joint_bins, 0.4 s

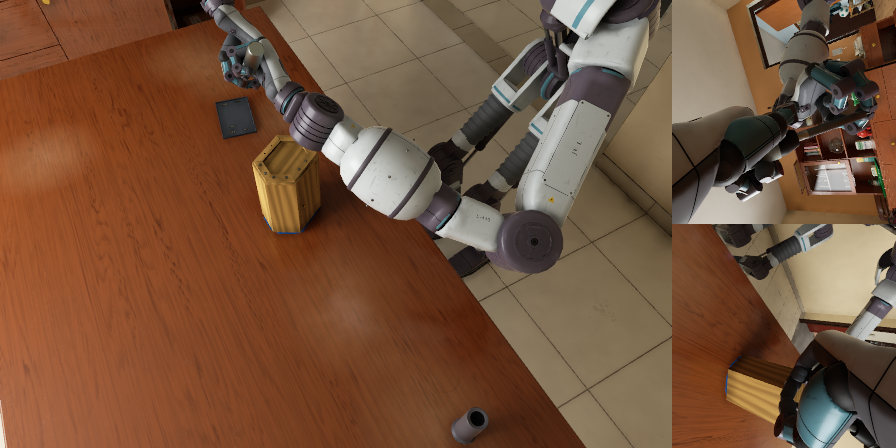R joints 84 48 -43 97 113 -83 -133, 740 -163 246, 50 61 -61, -85 48 -22, 0, tips 24 51 133, 28 66 135, 9 55 83. L joints 84 33 -55 104 -53 14 53, 795 -114 370, 80 -59 -7, 51 74 -44, 0, tips 85 -117 98, 32 -42 86, 7 -40 72. Torso joints 414. Base. Camera 962 710 1008, -26 -49 -83, -89 46 1

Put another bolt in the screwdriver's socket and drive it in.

128 128 128 128 128 127 130 0 128 128 128 128 128 128 128 128 128 128 128 128 128 128 128 128 0 128 128 128 128 128 128 128 128 128 128 128 128 128
